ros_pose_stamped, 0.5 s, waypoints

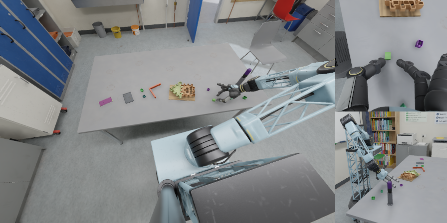R 464 -419 51, 31 52 -80, 89 -46 4, 29, tips 0 -27 176, 30 125 157, 0 25 178, -30 124 157. Base. Camera 3 186 877, 47 -13 -88, -26 -96 0
pose: {position: {x: 0.4645, y: -0.4190, z: 0.0507}, orientation: {x: -0.806, y: -0.498, z: -0.282, w: 0.150}}
gripper: {position: 0.0286}
thumb: {thumb_x: 0.0000, thumb_y: -0.0272, thumb_z: 0.1756}
index: {index_x: 0.0303, index_y: 0.1249, index_z: 0.1569}
middle: {middle_x: 0.0000, middle_y: 0.0247, middle_z: 0.1777}
ring: {ring_x: -0.0303, ring_y: 0.1245, ring_z: 0.1570}
base: {forward: 0.0000, left: 0.0000, turn_left: 0.000}

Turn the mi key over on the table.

pose: {position: {x: 0.4639, y: -0.4011, z: 0.0274}, orientation: {x: -0.808, y: -0.495, z: -0.283, w: 0.149}}
gripper: {position: 0.0291}
thumb: {thumb_x: 0.0000, thumb_y: -0.0276, thumb_z: 0.1756}
index: {index_x: 0.0303, index_y: 0.1246, index_z: 0.1565}
middle: {middle_x: 0.0000, middle_y: 0.0251, middle_z: 0.1778}
ring: {ring_x: -0.0303, ring_y: 0.1244, ring_z: 0.1572}
